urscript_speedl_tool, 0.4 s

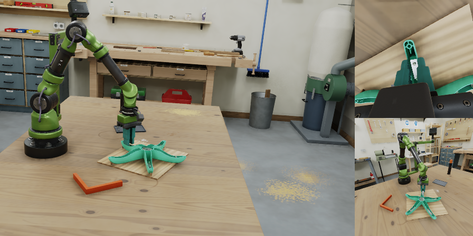R -167 577 1457, 0 100 0, 69 0 73, 15. Camera 626, 2 30 95, 100 -7 0

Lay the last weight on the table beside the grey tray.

speedl(in_tool([0.000, -0.003, -0.009, 0.00, 0.00, 0.00]), a=5)
rq_move(214)
